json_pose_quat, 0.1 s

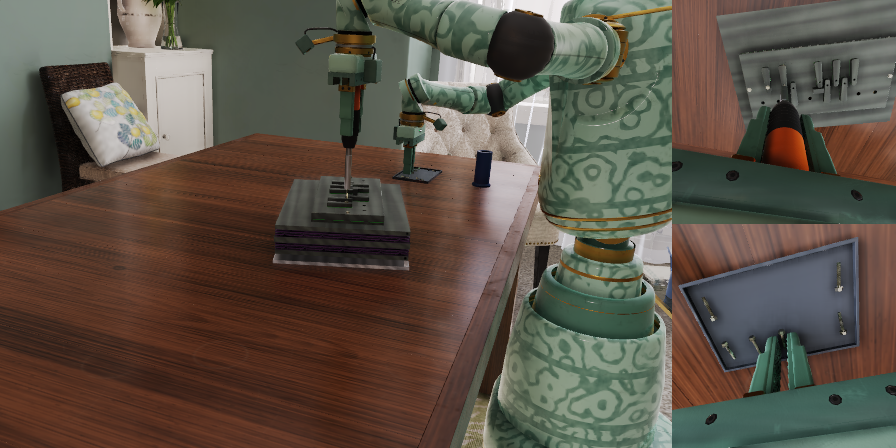R 505 -162 15, 0 0 -100, 5 100 0, 9. L 460 450 219, -1 0 -100, 0 -100 0, 30. Base. Camera 107 1447 391, 33 -89 -31, -93 -36 4
{"right": {"position": [0.505, -0.162, 0.015], "rotation": [0.001, 0.023, 1.000, -0.001], "gripper": 0.009}, "left": {"position": [0.460, 0.450, 0.219], "rotation": [0.001, -1.000, 0.001, 0.003], "gripper": 0.030}, "base": [0.000, 0.000, 0.000]}

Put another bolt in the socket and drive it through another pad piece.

{"right": {"position": [0.504, -0.162, 0.014], "rotation": [0.000, 0.023, 1.000, -0.001], "gripper": 0.010}, "left": {"position": [0.460, 0.450, 0.222], "rotation": [0.002, -1.000, 0.000, 0.002], "gripper": 0.000}}
